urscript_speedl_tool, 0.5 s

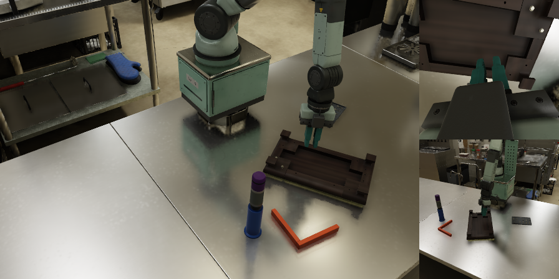R 314 795 914, -4 99 -13, -99 -2 12, 15. Camera 882, 0 65 76, 100 0 0

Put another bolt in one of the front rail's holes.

speedl(in_tool([-0.134, -0.128, -0.013, -0.05, -0.72, -0.74]), a=5)
rq_move(214)
